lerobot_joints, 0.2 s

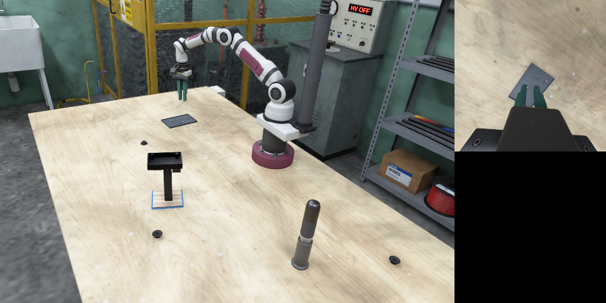R joints 71 54 60 -23 77 55, 165 -503 107, -1 -1 -100, -54 84 0, 14. Camera 830 913 728, -48 -72 -50, -85 52 6
{"j1.pos": 71.2, "j2.pos": 54.4, "j3.pos": 60.4, "j4.pos": -22.9, "j5.pos": 77.4, "j6.pos": 54.6, "grip.pos": 17}

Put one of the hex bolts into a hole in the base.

{"j1.pos": 69.3, "j2.pos": 55.6, "j3.pos": 59.1, "j4.pos": -27.5, "j5.pos": 79.5, "j6.pos": 46.8, "grip.pos": 17}
